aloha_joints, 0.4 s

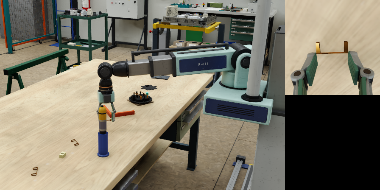R joints -29 85 81 80 5 -85 81, 576 317 809, -5 7 -100, -79 -62 0, 49. Torso joints 605. Base. Camera -198 1681 1488, 38 -86 -34, -91 -41 2
[-0.512, 1.475, 0.081, 0.080, 0.088, -1.490, 1.409, 0.51, 0.605, 0.000, 0.000, 0.000]

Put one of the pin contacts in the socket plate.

[-0.288, 1.473, 0.063, 0.063, 0.367, -1.515, 1.430, 0.46, 0.605, 0.000, 0.000, 0.000]
